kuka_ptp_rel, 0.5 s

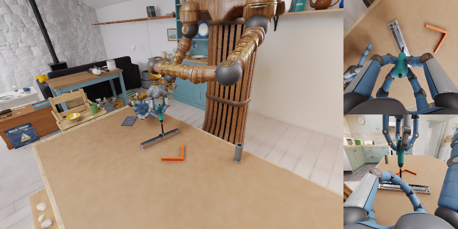R joints 87 27 -85 75 117 -94 34, 551 -250 160, 9 100 0, 70 -6 -71, 4, tips 0 -12 163, 146 0 157, 0 12 162, -146 0 158. L joints 16 71 -92 101 74 -90 6, 563 -107 239, -6 -4 -100, -19 98 -3, 29, tips 0 25 178, 23 0 178, 0 -23 178, -26 1 177. Torso joints 454. Base. Camera 1161 658 737, -59 -65 -49, -71 70 -7

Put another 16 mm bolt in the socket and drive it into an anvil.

R: GRIP(3.8)
L: PTP_REL {A1 -0.03, A2 -0.09, A3 -0.06, A4 -0.17, A5 -0.09, A6 0.09, A7 -0.12}
L: GRIP(13.5)
